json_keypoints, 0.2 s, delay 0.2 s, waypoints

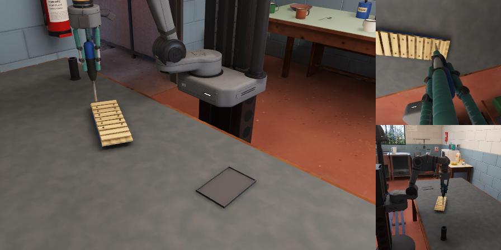R 499 -137 196, 0 1 -100, 45 -89 -1, 34. Base. Camera 1081 915 612, -62 -61 -49, -71 71 1
{"arm": {"points": [498.8, -137.5, 316.0, 486.1, -112.5, 196.2, 510.9, -161.1, 195.9]}, "base": [0.0, 0.0, 0.000]}

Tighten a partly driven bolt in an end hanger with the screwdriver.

{"arm": {"points": [498.2, -136.5, 324.9, 489.5, -118.5, 204.9, 507.6, -154.5, 204.9]}, "base": [0.0, 0.4, 0.000]}
